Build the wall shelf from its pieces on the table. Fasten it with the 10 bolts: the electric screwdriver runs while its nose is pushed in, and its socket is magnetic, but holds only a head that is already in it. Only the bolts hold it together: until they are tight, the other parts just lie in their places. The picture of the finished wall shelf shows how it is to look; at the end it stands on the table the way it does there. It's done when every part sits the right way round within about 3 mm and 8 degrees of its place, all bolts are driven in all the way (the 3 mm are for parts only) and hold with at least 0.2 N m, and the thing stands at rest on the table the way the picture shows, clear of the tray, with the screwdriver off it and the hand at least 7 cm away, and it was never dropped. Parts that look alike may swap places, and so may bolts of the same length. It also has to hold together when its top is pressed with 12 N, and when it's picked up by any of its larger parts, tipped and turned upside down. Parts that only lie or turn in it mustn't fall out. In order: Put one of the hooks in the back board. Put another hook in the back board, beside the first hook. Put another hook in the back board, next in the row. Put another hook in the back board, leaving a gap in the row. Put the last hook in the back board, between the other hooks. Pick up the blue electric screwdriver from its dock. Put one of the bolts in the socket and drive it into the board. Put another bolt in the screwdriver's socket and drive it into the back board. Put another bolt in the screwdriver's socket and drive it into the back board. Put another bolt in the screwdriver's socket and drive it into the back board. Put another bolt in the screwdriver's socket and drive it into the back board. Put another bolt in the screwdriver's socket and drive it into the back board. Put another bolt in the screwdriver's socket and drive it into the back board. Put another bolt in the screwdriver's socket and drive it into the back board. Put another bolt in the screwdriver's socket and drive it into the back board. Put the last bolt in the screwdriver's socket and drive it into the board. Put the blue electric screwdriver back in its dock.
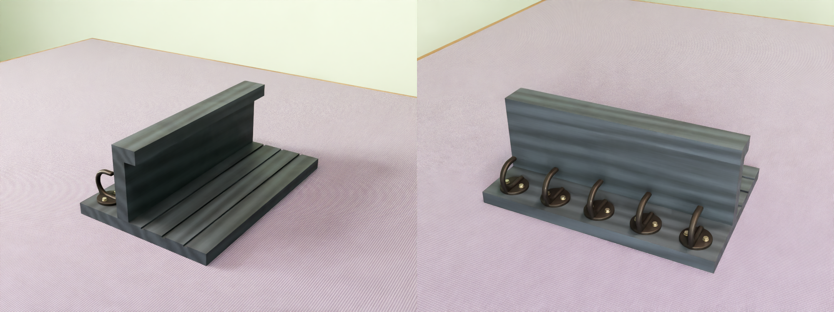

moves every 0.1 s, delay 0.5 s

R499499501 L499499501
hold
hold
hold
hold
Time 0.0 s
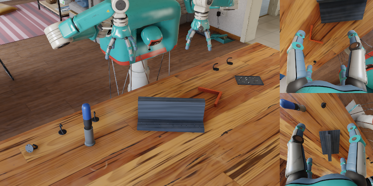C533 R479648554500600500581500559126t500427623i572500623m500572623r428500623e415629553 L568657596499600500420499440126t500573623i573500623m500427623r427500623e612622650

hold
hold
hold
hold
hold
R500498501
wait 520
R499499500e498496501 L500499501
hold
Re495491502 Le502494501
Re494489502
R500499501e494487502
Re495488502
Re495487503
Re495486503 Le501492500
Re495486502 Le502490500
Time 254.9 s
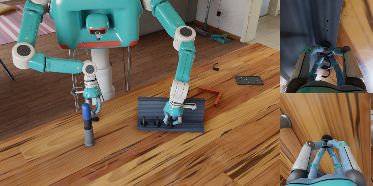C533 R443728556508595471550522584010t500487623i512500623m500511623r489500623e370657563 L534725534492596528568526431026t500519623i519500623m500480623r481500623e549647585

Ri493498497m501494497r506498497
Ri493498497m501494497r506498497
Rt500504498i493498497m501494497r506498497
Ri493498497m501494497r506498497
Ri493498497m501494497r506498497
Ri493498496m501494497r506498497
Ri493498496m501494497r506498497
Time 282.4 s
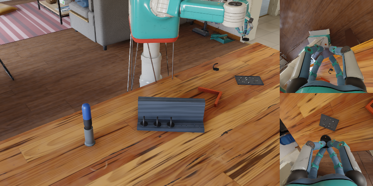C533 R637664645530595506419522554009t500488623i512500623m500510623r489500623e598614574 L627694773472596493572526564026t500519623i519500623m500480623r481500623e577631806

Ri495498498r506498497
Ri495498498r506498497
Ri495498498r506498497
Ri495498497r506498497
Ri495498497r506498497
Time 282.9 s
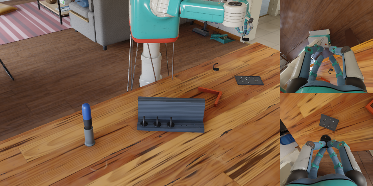C533 R637664645530595506419522554009t500488623i512500622m500510623r489500623e598614574 L627694773472596493572526564026t500519623i519500623m500480623r481500623e577631806

Ri495498498r506498497
Ri495498498r506498497
Ri495498498r506498497
Ri495498498r506498497
Ri495498498r506498497
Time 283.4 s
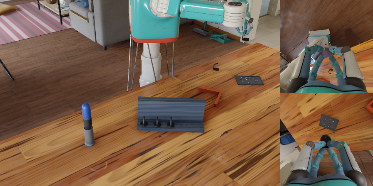C533 R637664645530595506419522554009t500488623i512500622m500510623r489500623e598614574 L627694773472596493572526564026t500519623i519500623m500480623r481500623e577631806

Ri495498498r506498497
R498498498501502500500i495498497r506498497
R494499492503509501500i495498497r506498497
R489501484506517502500i495498498r506498497
R484504476509527503500i495498498r506498497
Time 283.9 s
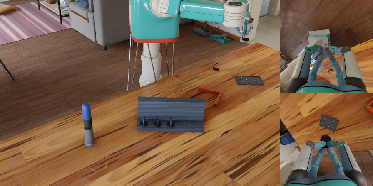C533 R637664645530595506419522554009t500488623i512500623m500510623r489500623e598614574 L627694773472596493572526564026t500519623i519500623m500480623r481500623e577631806

R480505471511534505500i495498498r506498497
R478507466513538506500i495498498r506498497
R478507463513541506500i495498498r506498497
R478506463513542506500i495498498r506498497
R477505465513542507500i495498497r506498497
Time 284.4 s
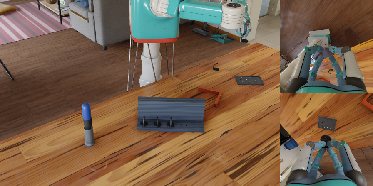C533 R634664640529595507430516570009t500488623i512500622m500510623r489500623e595614570 L627694773472596493572526564026t500519623i519500623m500480623r481500623e577631806

R476505465512542507500i495498497r506498497
R477505464511542507500i495498498m500495497r506498497
R477504463511542508500i495498498r506498497
R478504464511542508500i495498498r506498497
R478504465511542508500i495498498r506498497
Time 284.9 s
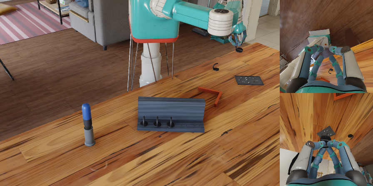C533 R623669622525596510498490599009t500488623i512500623m500510623r489500623e579615553 L627694773472596493572526564026t500519623i519500623m500480623r481500623e577631806

R477504466511542508500i495498498r506498497
R477504466510541509500i495498498r506498497
R476504465509541509500i495498498r506498497
R477505464509542509500i495498497r506498497
R478506464509542510500i495498497m500496498r506498497
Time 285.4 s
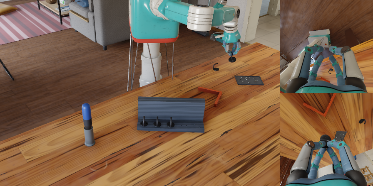C533 R611672602520597513571476566008t500488623i511500622m500510622r489500623e556607542 L627694773472596493572526564026t500519623i519500623m500480623r481500623e577631806

R478507463508542510500i495497497r506498497e476482507
R477508462507542510500i495498498r506498497
R477506462507542510500i495498498r506498497
R477505462507542510500i495498498r506498497
R478505463507541511500i495498498r506498497
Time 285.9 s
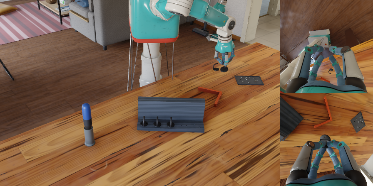C533 R599676583516597517598486490008t500488623i511500622m500510622r489500623e536591542 L626694773472596493572526564026t500519623i519500623m500480623r481500623e577631806

R479504464506541511500i495497498r506498497
R478504464505542511500i495497498r506497497
R477505463505542511500i495497498r506497497
R476506463505542512500i495497498r506497497
R475506464505542512500t500505498i495497498r506497497
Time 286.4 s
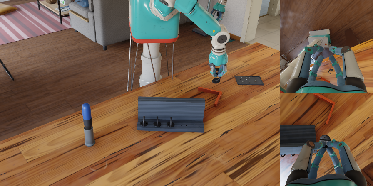C533 R586681561512597520560509420008t500488623i511500622m500510622r489500623e525582546 L626694773472596493572526564026t500519623i519500623m500480623r481500623e577632806

R476506466505541512500i495497498r506497497
R478509469504539512500i495497497r506498497
R482516475503532510500t500504498i495498497r506498497
R487525480502524507500i495498497m500497499r506498497
R493535488500513504500i496498498r506498497
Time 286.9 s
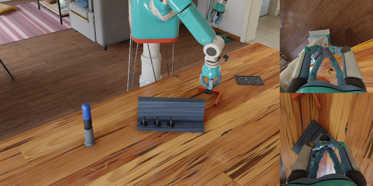C533 R574684541508597523481524405008t500488623i511500623m500510622r489500623e523580548 L626694773472596493572526564026t500519623i519500623m500480623r481500623e577632807

R497541496500504502500i496498498r506498497
R500538501i496498498r506498497
R501532504i496498498r506498497
R501528507i496498498r506498497
R501525509i496498498m499497498r506498497
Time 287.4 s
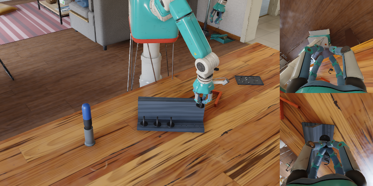C533 R564695527505597525426521435008t500488623i511500622m500510622r489500623e527585544 L626694773472596493572526564026t500519623i519500623m500480623r481500623e577632807

R500520509i496498498m499497498r506498497
R499514507i496498498m499497498r506498497
R499506504i496498498m499497499r506498497
Ri496498498m499497499r506498497
Ri497498498m499497499r506498497
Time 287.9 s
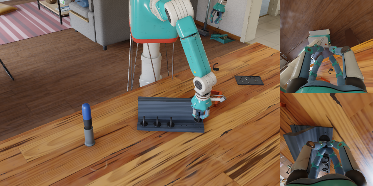C533 R564715529504597526426520436008t500488623i511500622m500510623r489500623e535599539 L626694773472596493572526564026t500519623i519500623m500480623r481500623e577632807

Ri497498499m499497499r506498497
Ri497498499m499497499r506498497
Ri497498499m499497499r506498497
Ri497498499m499497499r506498497
Ri497498499m499497499r506498497
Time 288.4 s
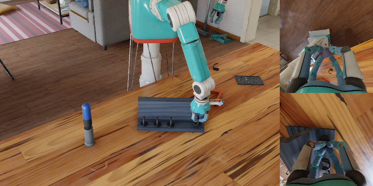C533 R564720531504597525426520436008t500488623i510500622m500510622r489500623e537604538 L626694773472596493572526564026t500519623i519500623m500480623r481500623e577632807

Ri497498499m499497499r506498497
Ri497498498m499497498r506498497
Ri497498498m499497498r506498497
Ri497497499m499497499r506498497
Ri497498499m499498499r507498497
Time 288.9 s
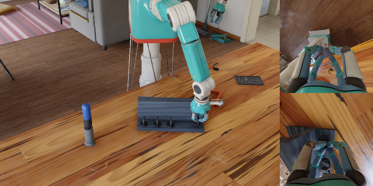C533 R564720531504597525426520436008t500488623i510500622m500509623r489500623e537604538 L626694773472596493572526564026t500519623i519500623m500480623r481500623e577632807

Ri497498499m499497499r507498497
R499499500i498498499m499497499r506498497
Ri498498499m498497499r506498497
Ri498498499m498497499r506498497
Ri498498498m498497498r506498496
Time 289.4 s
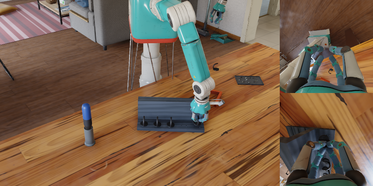C533 R564720531504597525426520436008t500488623i510500622m500509623r489500623e537604538 L626694773472596493572526564026t500519623i519500623m500480623r481500623e577632806

R500498500t500505497i498498498m498497498r506498496
Ri498498499m498498498r506498497
Ri498498499m498498498r506498497
Ri498498500m498498499r506498498
Ri498498499m498498499r506498497
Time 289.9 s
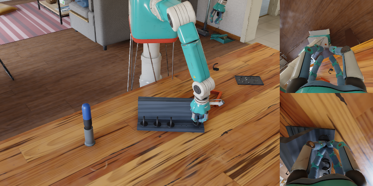C533 R564720531504597525426520436008t500488623i510500622m500509623r489500623e537604538 L626694773472596493572526564026t500519623i519500623m500480623r481500623e577632806

Ri498498499m498498499r507498497
Ri498498499m498498499r507498497
Ri498498499m498498499r507498497
Ri498498499m498498499r507498497
Ri498498499m498498499r507498497
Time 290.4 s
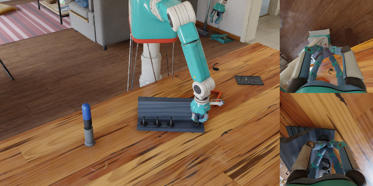C533 R564720531504597525426520436008t500488622i511500622m500509622r489500623e537604538 L626694773472596493572526564026t500519623i519500623m500480623r481500623e577632807

Ri498498499m498498499r507498496
Ri498498499m498498499r507498496
Ri498498499m498498499r507498496
Ri498498500m498498500r507498497
Ri498498499m498498499r507498497
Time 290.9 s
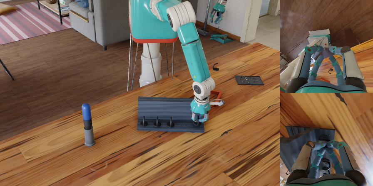C533 R564720531504597525426520436008t500488622i510500622m500509622r490500623e537604538 L626694773472596493572526564026t500519623i519500623m500480623r481500623e577632807

Ri498498499m498498499r507498497
Ri498498499m498498499r507498496
Ri498498499m498498499r507498496
Ri498498499m498498499r507498496
Ri498498499m498498499r507498496
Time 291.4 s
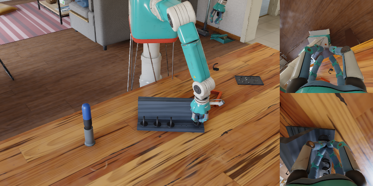C533 R564720531504597525426520436008t500488622i511500622m500509623r490500623e537604538 L626694773472596493572526564026t500519623i519500623m500480623r481500623e577632807

Ri498498499m498498499r507498497
Ri498498499m498498499r507498497
Ri498498499m498498499r507498497
Ri498498499m498498499r507498496
Ri498498499m498498499r507498496
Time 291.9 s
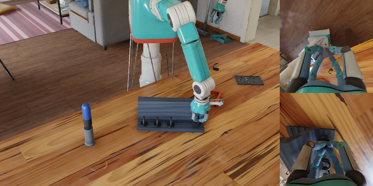C533 R564720531504597525426520436007t500488622i510500622m500509622r490500623e537604538 L626694773472596493572526564026t500519623i519500623m500480623r481500623e577632807

Ri498498499m498498499r507498496
Ri498498499m498498499r507498496
Ri498498499m498498499r507498496
Ri498498499m498498499r507498497
Ri498498499m498498499r507498497
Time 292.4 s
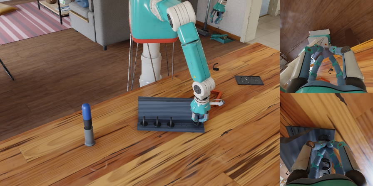C533 R564720531504597525426520436007t500488622i510500622m500509622r490500623e537604538 L626694773472596493572526564026t500519623i519500623m500480623r481500623e577632807

Ri498498499m498498499r507498497
Ri498498499m498498499r507498496
Ri498498499m498498499r507498496
Ri498498499m498498499r507498496
Ri498498499m498498499r507498496
